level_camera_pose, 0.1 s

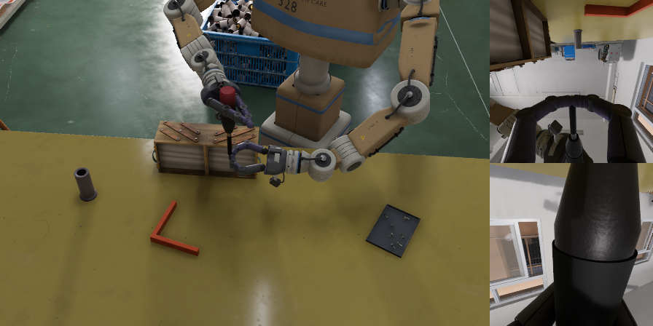R -15 678 817, 30 -1 -95, 95 -2 30, 0, tips 0 24 143, 0 31 158. L -31 846 891, -99 0 14, -14 0 -99, 0, tips 0 8 130, 0 -6 130. Base. Camera 1781, 1 70 71, 100 -1 0
R496670454530499405595498530000t500500500i500500500 L492712473401500514486500401000t500500500i500500500 B500500500

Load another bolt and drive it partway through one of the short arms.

R496668455530500405595498530000t507535463i493438478 L492712473401500514486500401001t500499500i500503499
